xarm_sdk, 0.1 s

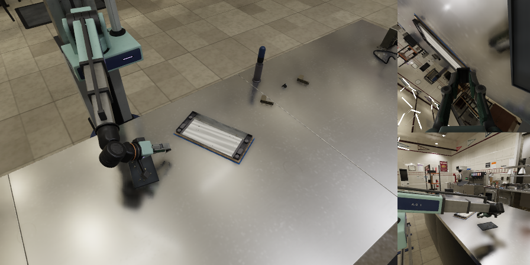R 725 23 824, -9 84 -53, -51 -50 -70, 21. Base. Camera 1352 -220 1647, -56 37 -74, 56 83 -1
arm.set_servo_cartesian([724.7, 23.2, 823.6, -127.3, 28.5, -13.7])
arm.set_gripper_position(185)
base.move(0.0, 0.0, 0.0)

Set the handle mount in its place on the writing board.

arm.set_servo_cartesian([742.8, 88.1, 827.6, -128.1, 40.3, -15.7])
arm.set_gripper_position(153)
base.move(0.0, 0.2, 0.0)
